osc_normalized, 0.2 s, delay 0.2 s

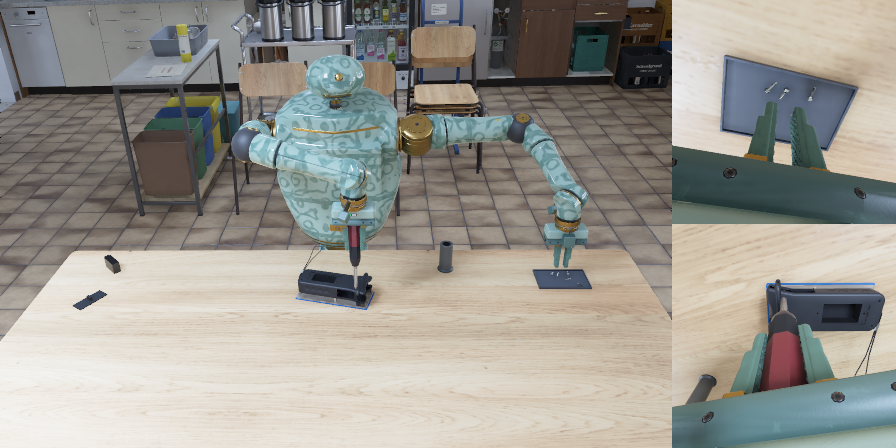R 469 62 200, -2 0 -100, -2 -100 0, 30. L 327 656 51, 0 0 -100, 0 100 0, 15. Base. Camera 1936 128 1078, -87 -7 -48, -6 100 -4

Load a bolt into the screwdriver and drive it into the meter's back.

[0.000, 0.000, 0.000, 0.000, 0.000, 0.000, 1.00, 0.000, 0.000, 0.000, 0.000, 0.000, 0.000, 0.73, 0.000, 0.000, 0.000]
